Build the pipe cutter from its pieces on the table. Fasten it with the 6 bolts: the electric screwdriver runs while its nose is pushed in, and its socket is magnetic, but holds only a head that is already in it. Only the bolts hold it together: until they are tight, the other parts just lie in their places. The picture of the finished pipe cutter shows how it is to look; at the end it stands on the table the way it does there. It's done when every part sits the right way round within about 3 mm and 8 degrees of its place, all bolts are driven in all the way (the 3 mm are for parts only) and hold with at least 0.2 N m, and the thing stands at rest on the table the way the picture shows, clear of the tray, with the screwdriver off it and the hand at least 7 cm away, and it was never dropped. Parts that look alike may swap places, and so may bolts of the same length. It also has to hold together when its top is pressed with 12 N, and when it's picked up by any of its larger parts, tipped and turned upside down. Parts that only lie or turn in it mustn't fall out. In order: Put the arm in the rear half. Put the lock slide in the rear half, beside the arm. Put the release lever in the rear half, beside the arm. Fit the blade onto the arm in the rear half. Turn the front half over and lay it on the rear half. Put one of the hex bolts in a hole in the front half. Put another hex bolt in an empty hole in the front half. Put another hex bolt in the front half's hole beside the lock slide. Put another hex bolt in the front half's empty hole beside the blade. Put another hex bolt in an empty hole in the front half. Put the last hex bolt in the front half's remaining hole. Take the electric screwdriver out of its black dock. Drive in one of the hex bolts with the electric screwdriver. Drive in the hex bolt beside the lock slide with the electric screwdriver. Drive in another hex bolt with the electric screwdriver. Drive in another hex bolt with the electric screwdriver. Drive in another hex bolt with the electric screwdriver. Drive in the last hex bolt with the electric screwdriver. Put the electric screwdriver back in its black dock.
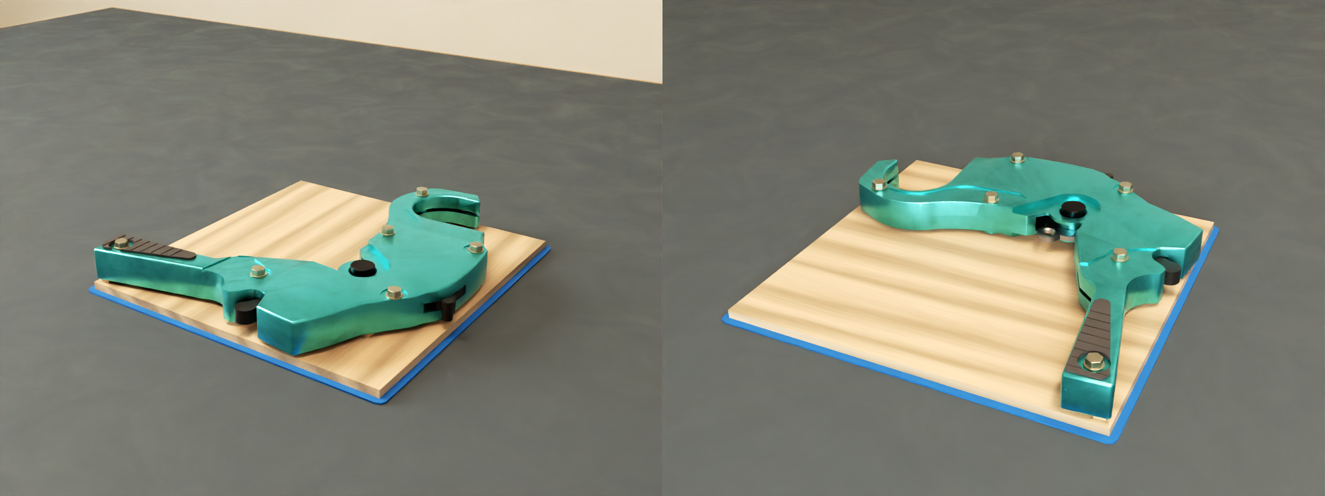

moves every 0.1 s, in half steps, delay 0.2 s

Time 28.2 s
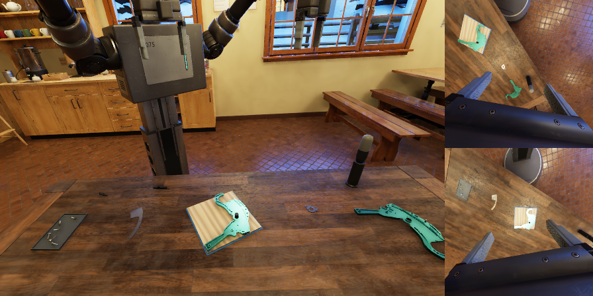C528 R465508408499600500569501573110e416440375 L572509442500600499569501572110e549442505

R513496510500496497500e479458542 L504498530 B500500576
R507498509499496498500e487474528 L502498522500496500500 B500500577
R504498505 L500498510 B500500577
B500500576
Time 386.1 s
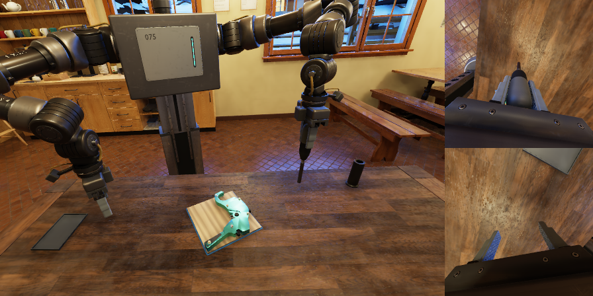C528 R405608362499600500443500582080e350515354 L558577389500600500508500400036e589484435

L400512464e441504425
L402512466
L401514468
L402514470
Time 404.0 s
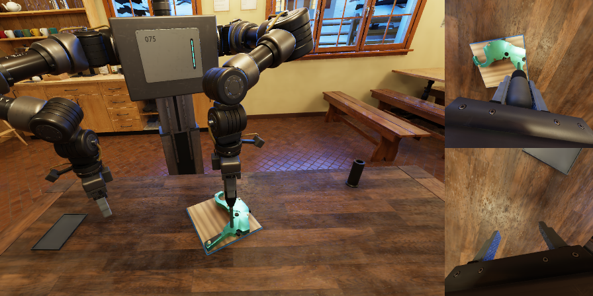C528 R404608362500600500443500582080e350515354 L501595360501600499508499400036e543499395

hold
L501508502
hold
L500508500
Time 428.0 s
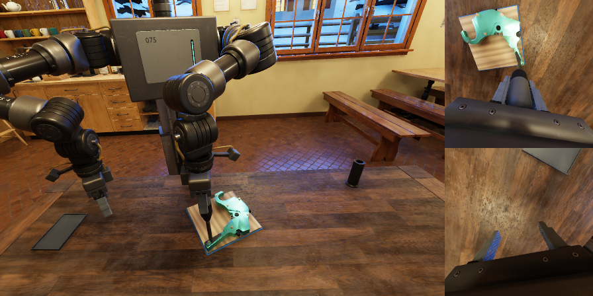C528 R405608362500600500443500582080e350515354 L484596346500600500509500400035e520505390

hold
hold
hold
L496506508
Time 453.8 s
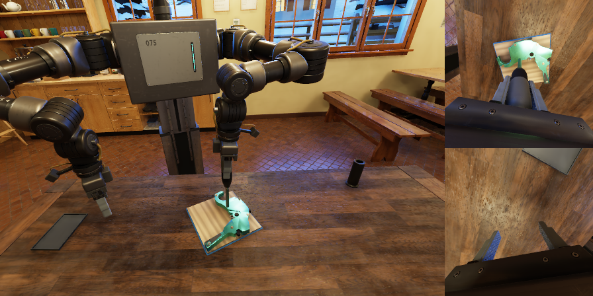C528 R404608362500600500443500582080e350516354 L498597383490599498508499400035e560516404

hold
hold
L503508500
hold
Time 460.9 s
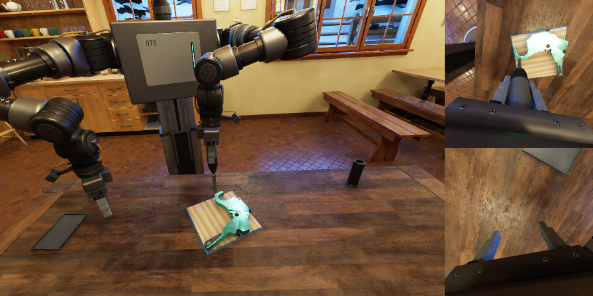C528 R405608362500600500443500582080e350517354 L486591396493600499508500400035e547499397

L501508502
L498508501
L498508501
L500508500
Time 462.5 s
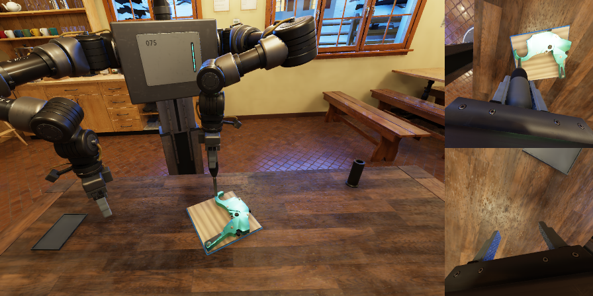C528 R405608362500600500443500582080e350517354 L486595396493600499508500400035e547503397

hold
hold
hold
hold
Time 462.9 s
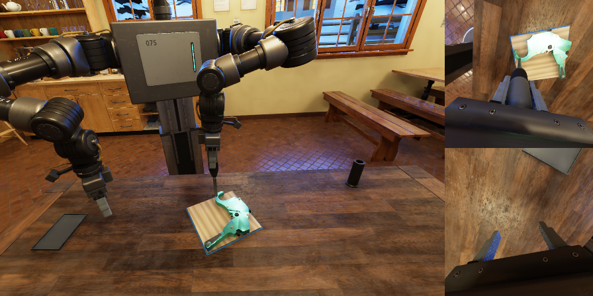C528 R404608362500600500443500582080e350517354 L486595396493600499508500400035e547503397

hold
hold
Le517584512
L501506502
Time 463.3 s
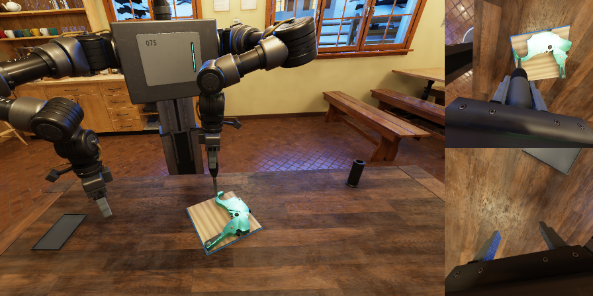C528 R404608362500600500443500582080e350517354 L486595396493600499508500400035e547503397

hold
L503506500
hold
hold
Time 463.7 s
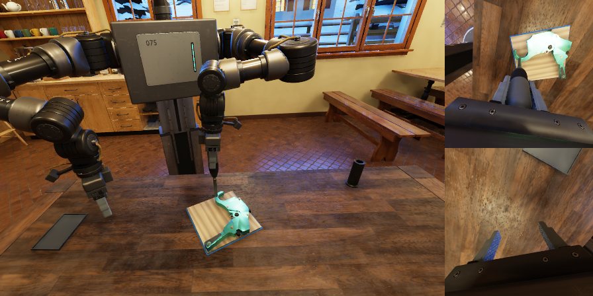C528 R405608362500600500443500582080e350517354 L486596396492600499508500400035e550514399

L501508502
L501508502
hold
L501506502
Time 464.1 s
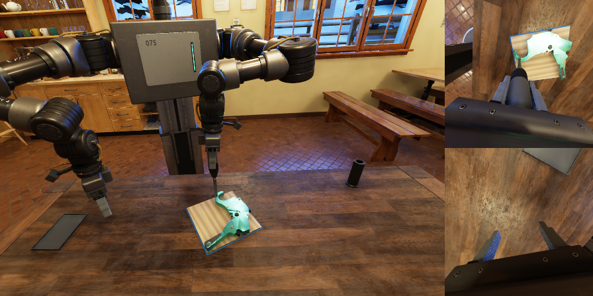C528 R404608362500600500443500582080e350517354 L486596396493600499508500400035e550514399

hold
L501508502
hold
hold
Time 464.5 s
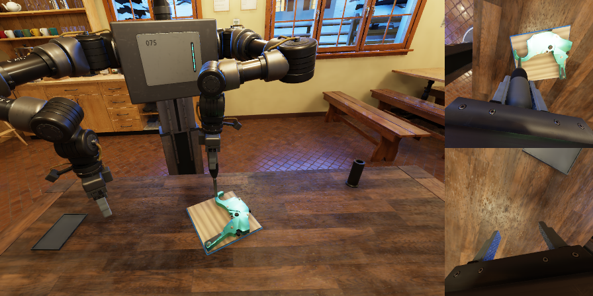C528 R404608362500600500443500582080e350517354 L486596396493600499508500400035e550514399

hold
L501506502
L501508502
hold
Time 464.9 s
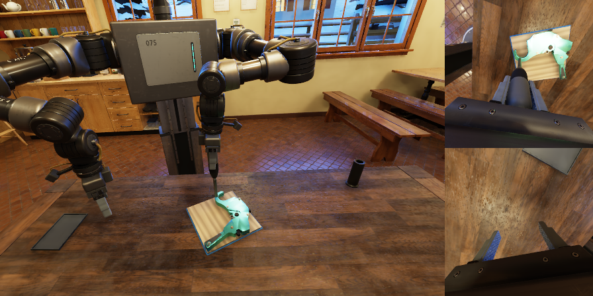C528 R404608362500600500443500582080e350517354 L486597396493600499508500400035e550514399

hold
hold
L501508502
hold
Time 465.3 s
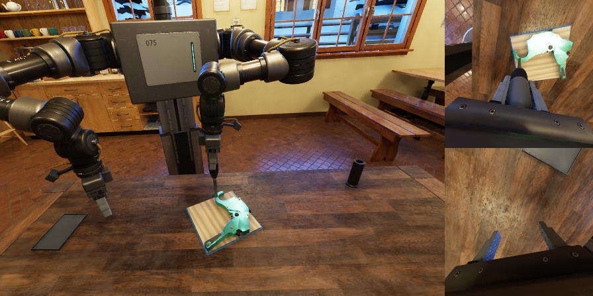C528 R404608362500600500443500582080e350517354 L486597396493600499508500400035e550515399

hold
hold
hold
hold
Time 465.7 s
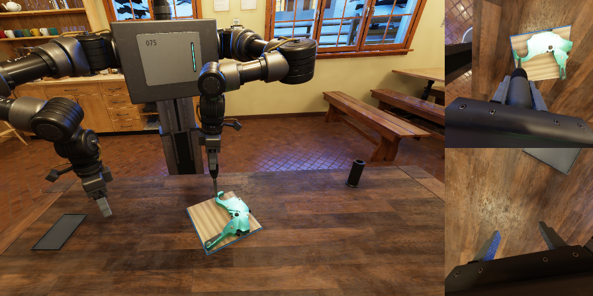C528 R404608362500600500443500582080e350517354 L486597396493600499508500400035e550515399

hold
hold
hold
L501508502
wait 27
L501506502
L501498502e498488497
Re502494499 L501488502e495468494
L501478502e495452494
L510468500e500438497
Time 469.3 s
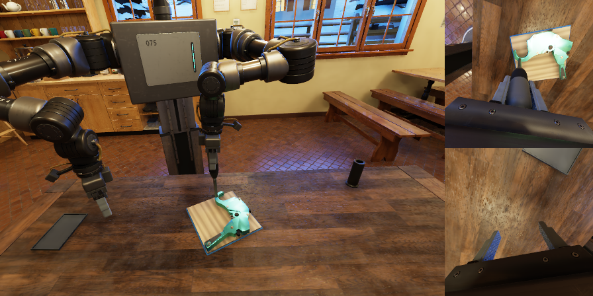C528 R405608362500600500443500582080e350517354 L486596396493600499508500400035e550512398

L529464492e516424508
L554468481e539428520
Re497506500 L575488476
L581498474
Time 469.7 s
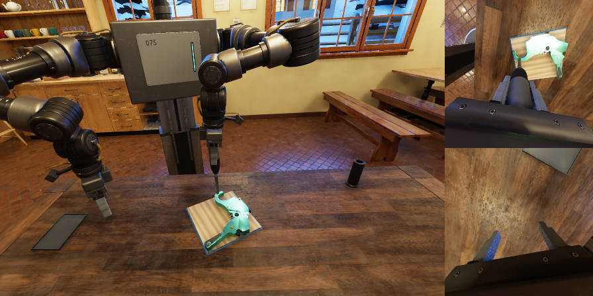C528 R404608362500600500443500582080e350515354 L490590395493600500508500400035e553498400

L567502478e549494533
L540496483
L516498495
hold
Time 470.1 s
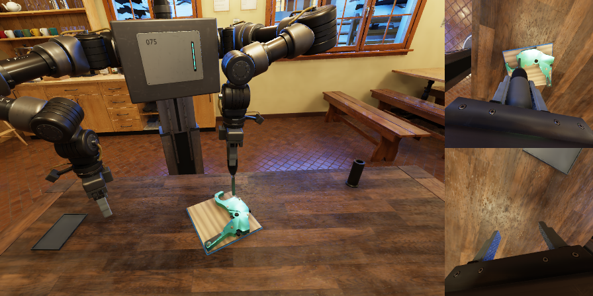C528 R405608362499600500443500582080e350516354 L506590390493600500508500400035e564496407

hold
hold
hold
hold
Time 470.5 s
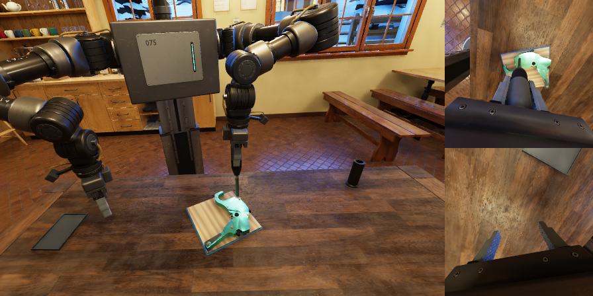C528 R404608362500600500443500582080e350516354 L506590390493600500508500400035e565496407

hold
hold
hold
hold
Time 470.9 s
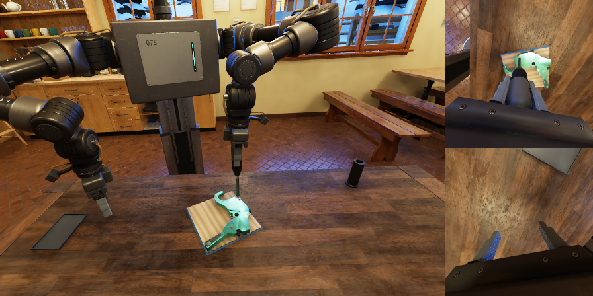C528 R405608362500600500443500582080e350516354 L507590390493600500508500400035e565496407

hold
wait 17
L507500502
L514506504
L512508506
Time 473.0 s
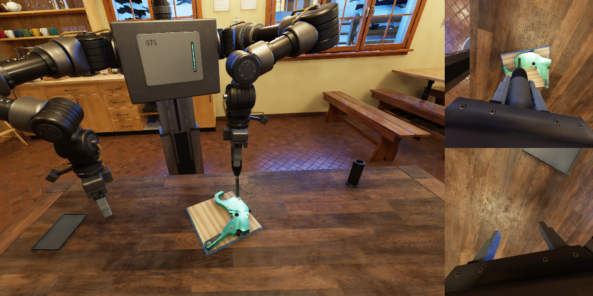C528 R405608362500600500443500582080e350516354 L507590390493600500508500400035e565496407

L505508503
L500508503
L498510501
L500508500
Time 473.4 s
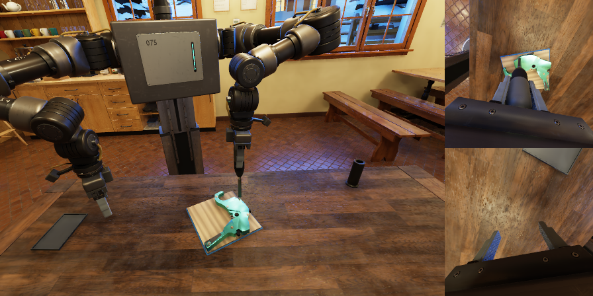C528 R405608362500600500443500582080e350516354 L509592391493600500508500400035e566498408

L500508500
L500508500
L501510502
hold
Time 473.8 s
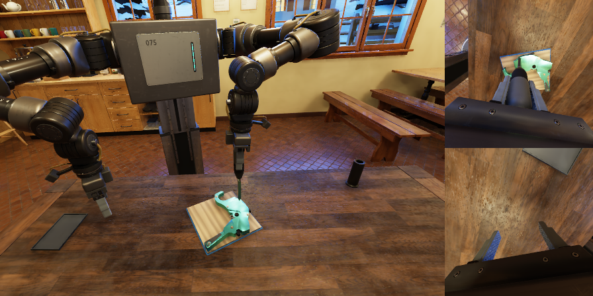C528 R405608362500600500443500582080e350516354 L508594390493600499508500400035e566500408

L501506502502498499500
L502508503
hold
hold
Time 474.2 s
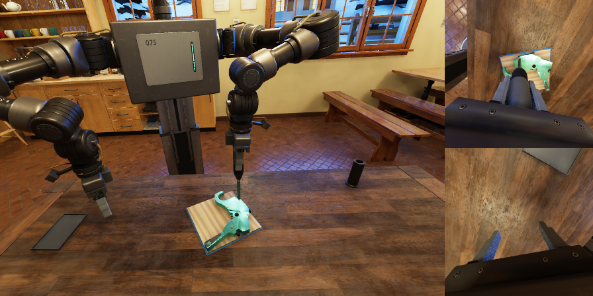C528 R404608362500600500443500582080e350516354 L508594391492600500508501400035e566500408

L501508502
hold
hold
L503506500
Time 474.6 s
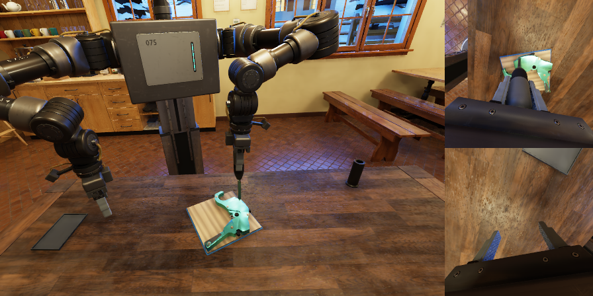C528 R404608362500600500443500582080e350516354 L508595390493600500508500400035e566500408

L503508500
hold
hold
hold
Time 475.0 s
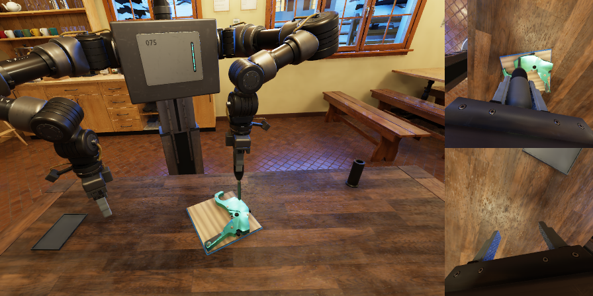C528 R404608362500600500443500582080e350516354 L508595390493600500509500400035e566501408

L501506502
hold
hold
Le519598518
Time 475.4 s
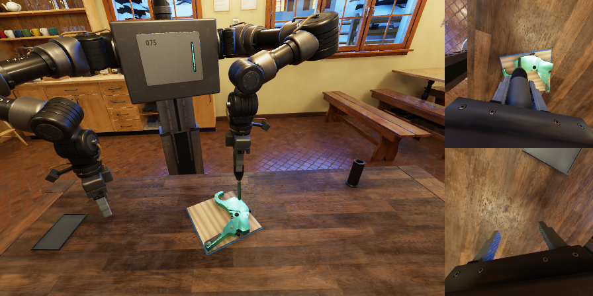C528 R404608362500600500443500582080e350516354 L508595390493600500509500400035e566501408

L503506500
hold
hold
L501508502
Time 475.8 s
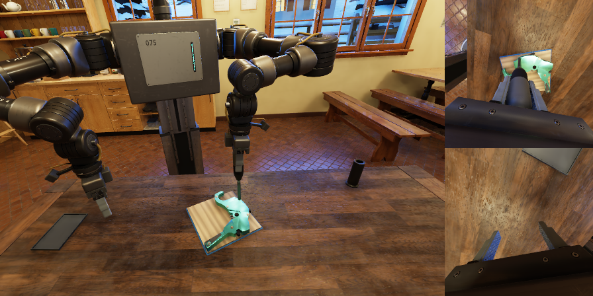C528 R405608362500600500443500582080e350516354 L508595390492600500509501400035e568513410

hold
hold
L503508500
hold
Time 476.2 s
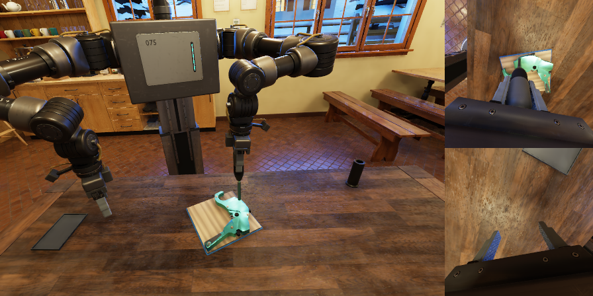C528 R404608362500600500443500582080e350516354 L508596390493600500509500400035e568513410

hold
L501508502
hold
hold
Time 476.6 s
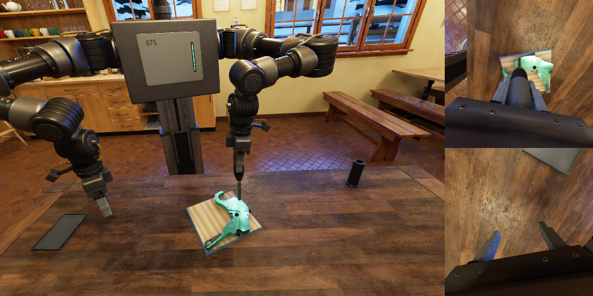C528 R404608362500600500443500582080e350516354 L508596390493600500509500400035e568513410

hold
L503508500
hold
hold
